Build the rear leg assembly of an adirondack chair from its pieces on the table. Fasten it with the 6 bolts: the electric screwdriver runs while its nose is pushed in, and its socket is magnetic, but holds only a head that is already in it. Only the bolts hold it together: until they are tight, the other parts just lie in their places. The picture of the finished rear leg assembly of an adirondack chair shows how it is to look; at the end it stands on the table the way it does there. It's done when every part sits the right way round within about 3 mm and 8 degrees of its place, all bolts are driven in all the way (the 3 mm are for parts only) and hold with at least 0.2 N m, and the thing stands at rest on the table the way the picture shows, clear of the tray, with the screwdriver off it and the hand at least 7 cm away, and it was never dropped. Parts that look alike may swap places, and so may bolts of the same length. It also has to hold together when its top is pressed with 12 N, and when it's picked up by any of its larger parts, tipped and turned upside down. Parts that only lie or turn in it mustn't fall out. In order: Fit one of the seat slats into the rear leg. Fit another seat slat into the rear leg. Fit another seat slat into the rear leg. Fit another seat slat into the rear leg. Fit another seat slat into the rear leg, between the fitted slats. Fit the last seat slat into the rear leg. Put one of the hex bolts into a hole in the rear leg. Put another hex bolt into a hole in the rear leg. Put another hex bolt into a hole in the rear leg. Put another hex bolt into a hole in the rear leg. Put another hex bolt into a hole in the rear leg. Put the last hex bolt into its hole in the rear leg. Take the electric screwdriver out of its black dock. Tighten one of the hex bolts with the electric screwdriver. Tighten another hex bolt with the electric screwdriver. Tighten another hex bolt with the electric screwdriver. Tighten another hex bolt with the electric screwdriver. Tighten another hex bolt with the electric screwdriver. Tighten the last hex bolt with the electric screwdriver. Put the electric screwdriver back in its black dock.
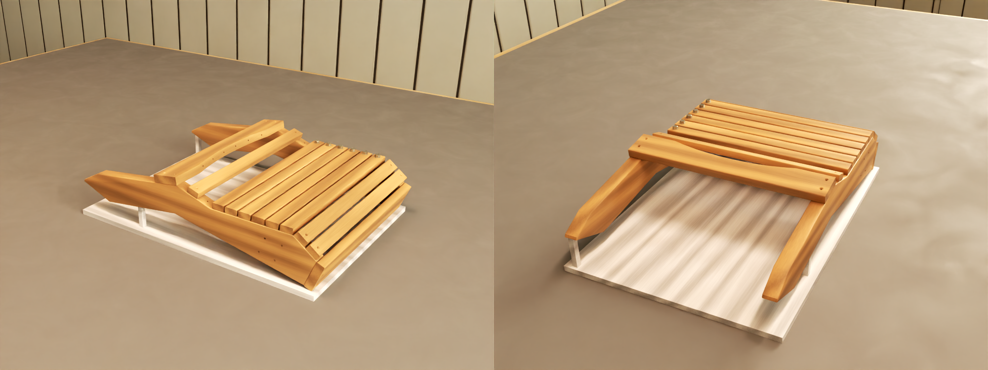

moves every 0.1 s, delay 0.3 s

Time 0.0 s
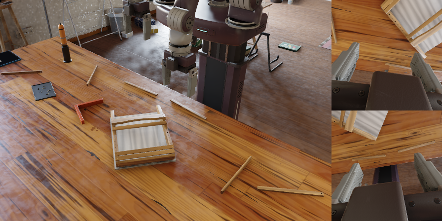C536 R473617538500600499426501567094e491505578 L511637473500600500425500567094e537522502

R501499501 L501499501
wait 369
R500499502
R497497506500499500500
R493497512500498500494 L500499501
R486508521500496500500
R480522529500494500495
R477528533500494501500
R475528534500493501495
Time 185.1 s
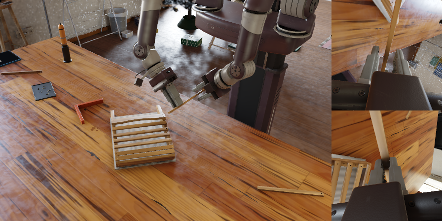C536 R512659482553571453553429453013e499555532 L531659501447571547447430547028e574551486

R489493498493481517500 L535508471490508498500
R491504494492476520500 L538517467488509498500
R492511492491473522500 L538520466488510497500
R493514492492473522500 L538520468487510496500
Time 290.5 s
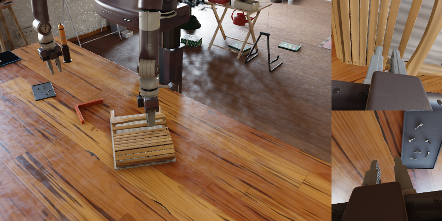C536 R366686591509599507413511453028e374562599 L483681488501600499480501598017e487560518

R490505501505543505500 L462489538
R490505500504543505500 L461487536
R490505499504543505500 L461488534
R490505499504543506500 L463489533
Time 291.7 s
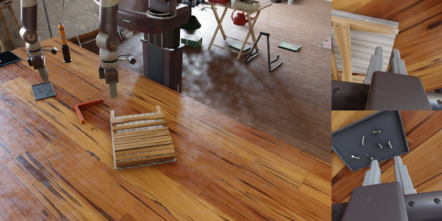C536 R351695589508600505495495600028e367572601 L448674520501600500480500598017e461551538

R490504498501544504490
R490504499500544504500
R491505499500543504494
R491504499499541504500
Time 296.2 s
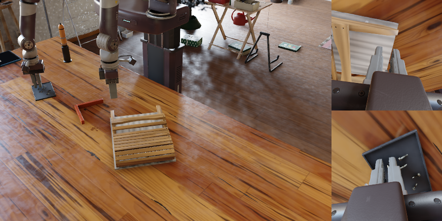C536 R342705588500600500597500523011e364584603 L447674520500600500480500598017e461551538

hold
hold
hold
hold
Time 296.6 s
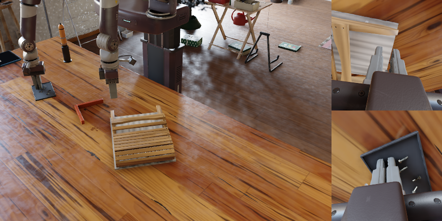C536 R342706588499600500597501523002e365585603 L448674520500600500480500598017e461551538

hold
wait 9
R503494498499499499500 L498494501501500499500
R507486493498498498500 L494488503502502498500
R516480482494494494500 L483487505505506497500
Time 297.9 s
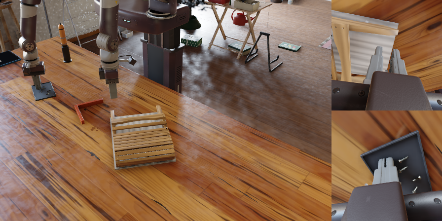C536 R342706588499600500597501523002e365585603 L448674520500600500480500598017e461551538

R527478471490490490500 L470491507510510497500
R533477464487488488500 L459494509513516504500
R535476461486487488500 L453495511514521514500
R537475460484486488500 L452494513514524522500
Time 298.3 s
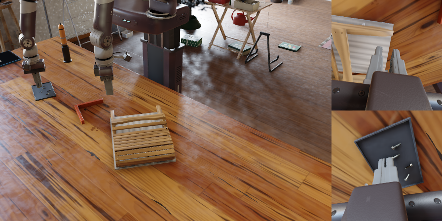C536 R350698579509599490594495534002e367578601 L438670522504599510491491599017e457549539

R539475459483486488500 L452493514513524526500
R536476460483487489500 L451493512512523529500
R535478462482487489500 L450493509510523531503
R535479462481488490500 L454494508506520532500
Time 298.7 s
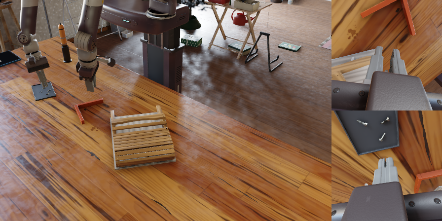C536 R365688561528592473584490554002e372574599 L417668528482593531530475592017e454554537

R536479461481489491500 L460495509502516531494
R534482465483490492500 L467499510499511526500
R529487472486493494500 L474504510498507520500
R522496481491496496500 L483508509499504512500
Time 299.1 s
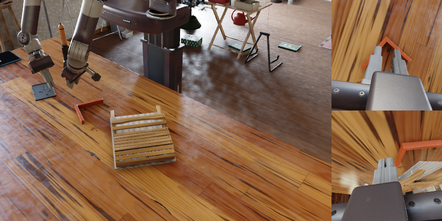C536 R378681547543581459573495568002e377574595 L400666531459579545560486579013e453565535

R514503489495498498500 L490509508
R507504495 L495506504
hold
L501499501
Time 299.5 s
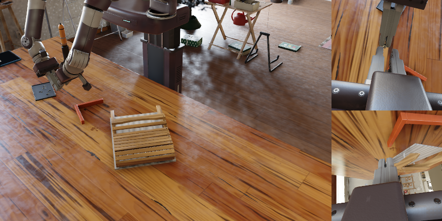C536 R387679538551572453568500573002e381578592 L392669535449572548567499574014e451572536

hold
hold
hold
hold
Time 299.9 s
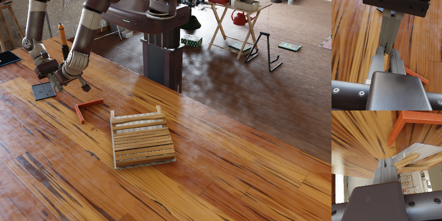C536 R388679537551572452568501573002e381578592 L391670535448571547567499574014e451573536

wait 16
L499501501
L497506502
L495508503
L495507504
L497505505
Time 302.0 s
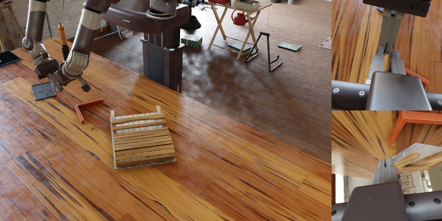C536 R388679537551572452568501573002e381578592 L390672535448571547567499574014e450574536

L499503505
L499502503
hold
hold
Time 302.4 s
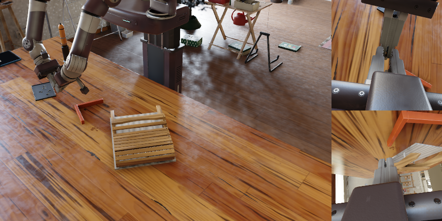C536 R388679537551572452568501573002e381578592 L389674537448571547567499574014e449576537

hold
L501499501500500501486
hold
hold
hold
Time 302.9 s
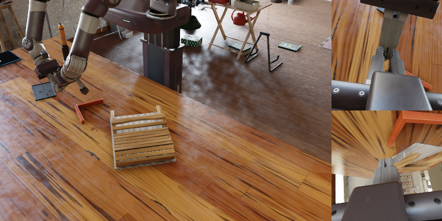C536 R388679537551572452568501573002e381578592 L388674537448571547567500574014e449577537

hold
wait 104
R500499500500500500514
R500499500500500500508
R501499501
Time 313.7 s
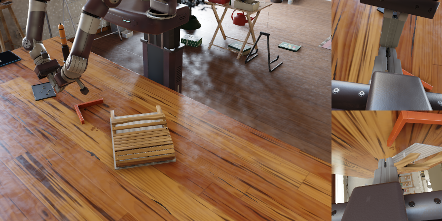C536 R388679537551572452568501573002e381578592 L388674537448571547567500574006e449577537

hold
R500498502 L502498500
R494492505 L506495496500499499500
R487488511501500502500 L511492491501497496500
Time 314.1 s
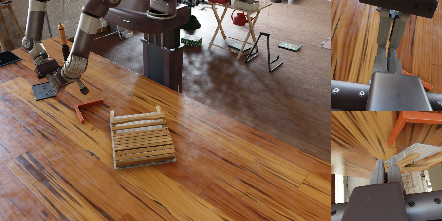C536 R388679537551572452568501573009e381578592 L389674537448571547567500574006e449577537

R478496521504498507500 L524493486505492489500
R469509530508496513500 L538498484508486481500
R464519534511495517500 L547502483510480476500
R463523535512494518500 L550503483509477473500
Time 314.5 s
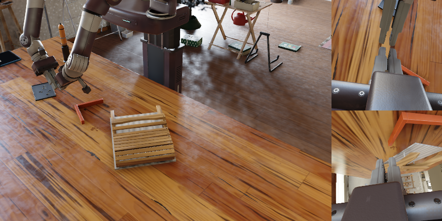C536 R382677542548575454567502574009e379574595 L394672533450573547562493578006e451573535

R462525536512494519500 L550503482508475474500
R462524537513493519500 L549503481506474476500
R461523538514493518500 L550504479504474478500
R460521537514493518500 L550505477503474480500
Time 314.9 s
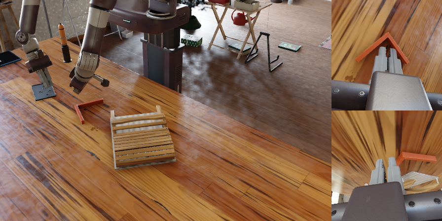C536 R366686556531590470560506580009e374574597 L414673525463583543526465590006e457566530

R462521536513494517500 L549506478502473481500
R467520533512495515500 L549507480501472482500
R477519524508496511500 L548506480500471483500
R488517513505498507500 L548505481499471484500
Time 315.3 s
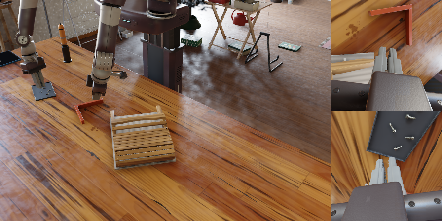C536 R350696572510599491551503586009e370577599 L435675516473590535479459589006e466562524

R496511506 L549504480499471485500
R500504502 L550504478498470485500
L551504478498470486500
L553504479496470487500
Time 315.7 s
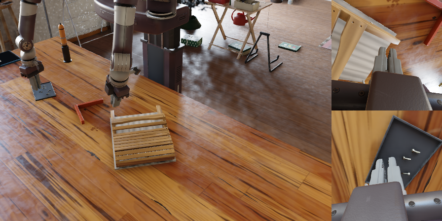C536 R343703579500600499548501588009e368583599 L455678507480595525436469570006e476560520

L552503479495469488500
L550502479493469488500
L549503479490469489500
L549504479488469491500
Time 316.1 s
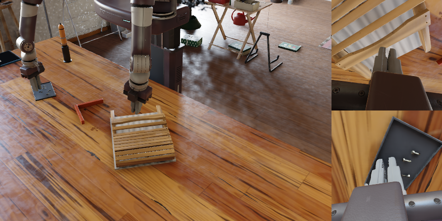C536 R344703579499600499548501588009e369583599 L477679498489598514407485534006e487559517

L544505481489473494500
L535506485490478496500
L522508491493486497500
L509510497497494498500
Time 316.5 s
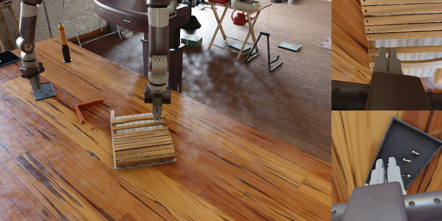C536 R344703579499600499548501588009e369583599 L499682488499600495401499489006e497559516

L503506499
hold
L500499501
hold
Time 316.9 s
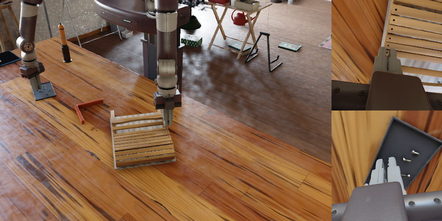C536 R344703579499600499548501588009e369583599 L503685486502600491402500480006e500562515

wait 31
L500500501
L499503501
L498504501
L499503501
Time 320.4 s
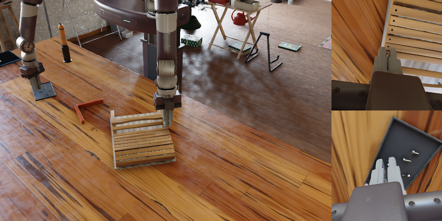C536 R344703579499600499548501588009e369583599 L502685486502600491402500480006e500562515

L500502501
L500502501
hold
L500501500
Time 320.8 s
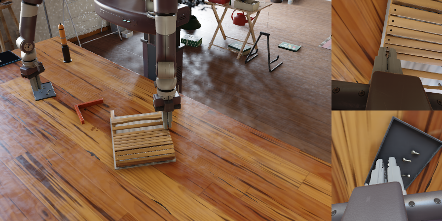C536 R344703579499600499548501588009e369583599 L502687486502600491402500480006e500564514

hold
L500499501
L500499500
hold
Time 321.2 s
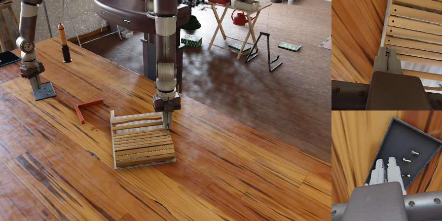C536 R344703579499600499548501588009e369583599 L502687486502600491402500480006e500564514

hold
hold
hold
hold
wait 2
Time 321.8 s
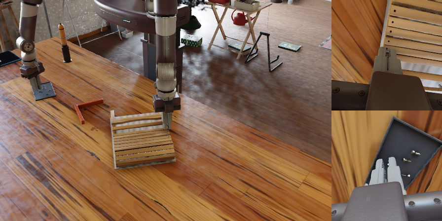C536 R344703579499600499548501588009e369583599 L502687485502600491402500480006e500564514

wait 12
L500499500
L501499499
L501499499
hold
L501499500
hold
L501501502
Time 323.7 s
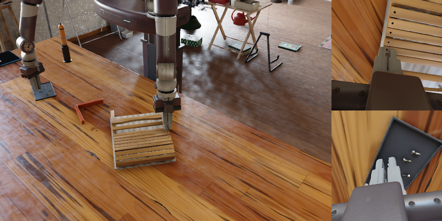C536 R344703579499600499548501588009e369583599 L502687485502600491402500480006e500565514

L500503502
L500499501
hold
L501497501
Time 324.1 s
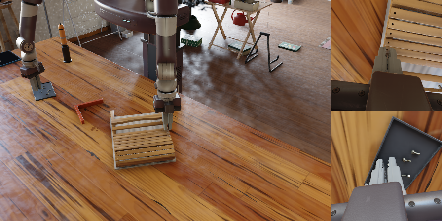C536 R344703579499600499548501588009e369583599 L502688485502600491402500480006e500565514

hold
hold
hold
hold
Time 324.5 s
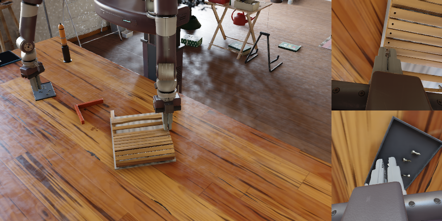C536 R344703579499600499548501588009e369583599 L502687485502600491402500480006e500565514

hold
L500498502
L500494502
L500492501
L500494501
hold
L501498500
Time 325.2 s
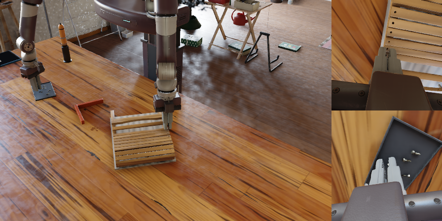C536 R344703579499600499548501588009e369583599 L502686485502600491402500480006e500563514

hold
hold
hold
hold
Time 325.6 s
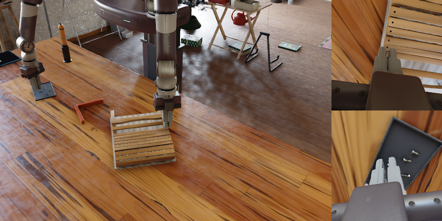C536 R344703579499600499548501588009e369583599 L502685485502600491402500480006e500562515

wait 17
L500500502
L499502503
L499504503
L500504501
L501503500
L500501500
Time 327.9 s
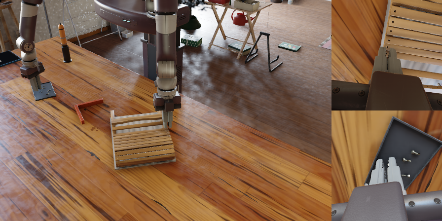C536 R344703579499600499548501588009e369583599 L502686485502600491402500480006e500563514

L500500500
L500500500
L501501500
L501502501
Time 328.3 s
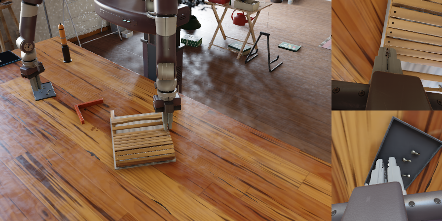C536 R344703579499600499548501588009e369583599 L502687485502600491402500480006e500564514

L500502503
L500502503
L500502502
L500502501
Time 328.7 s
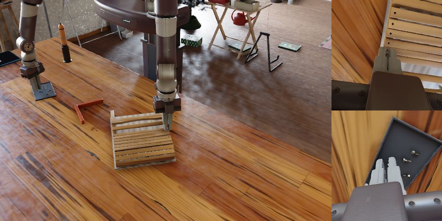C536 R344703579499600499548501588009e369583599 L502688485502600491402500480006e500565514

L500502501
hold
L501501500
hold
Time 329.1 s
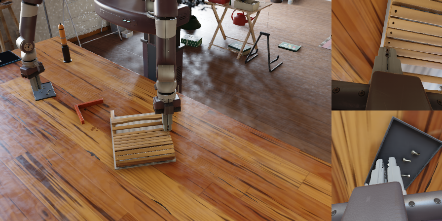C536 R344703579499600499548501588009e369583599 L502689485502600491402500480006e500566514

L501499501
hold
hold
hold
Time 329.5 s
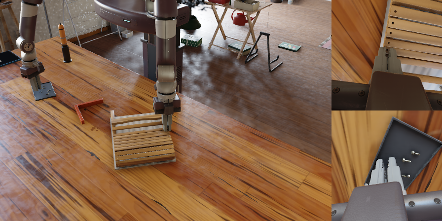C536 R344703579499600499548501588009e369583599 L502689485502600491402500480006e500566514

hold
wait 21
R501502501
R503506502500499500500
R503508503
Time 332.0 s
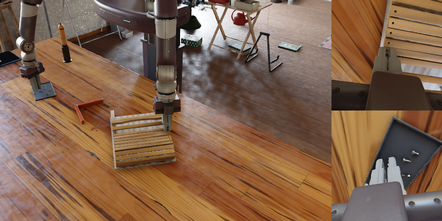C536 R344703579499600499548501588009e369583599 L502689485502600491402500480006e500566514

R502507503500499500500
R501504502
R501501501
R501500501500500500491 L501499501500500500514
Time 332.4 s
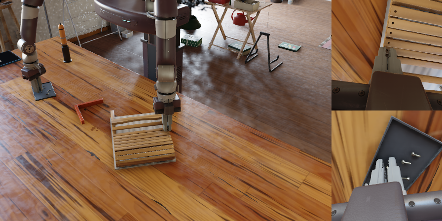C536 R345706579499600500547500588009e369586599 L502689485502600491402500480006e500566514

L501499501500500500507
hold
hold
hold
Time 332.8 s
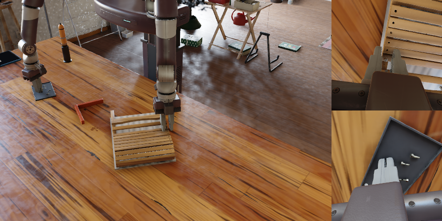C536 R345706579500600500547500588002e369586599 L502689486502600491402500480012e500566514

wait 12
R501498500499500500500 L500497501
R504491498498500499500 L498490502500501500500
R509483493497502497500 L493482505501504500500
R521478482493504492500 L481477511505512502500
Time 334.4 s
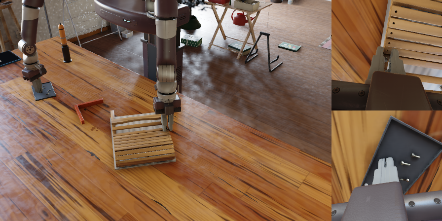C536 R345706579500600499547501588002e369586599 L502689485502600491402500480013e500566514

R532476471489505487500 L469478516510521504500
R536475464487506484500 L459484520512528506500
R537474462487507482500 L454489522511531508500
R537474462487507482500 L451492523509533510500
